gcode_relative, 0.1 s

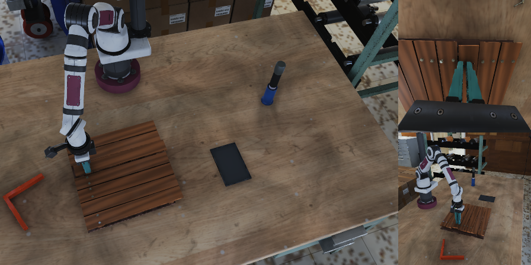R 385 -183 54, 0 0 -100, -100 2 0, 6. Camera 1003 -117 1210, -47 24 -85, 32 94 8

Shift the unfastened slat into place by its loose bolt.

G91 G1 X0.5 Y-1.2 Z0.1 A0.0 B0.0 C0.0 S0.4
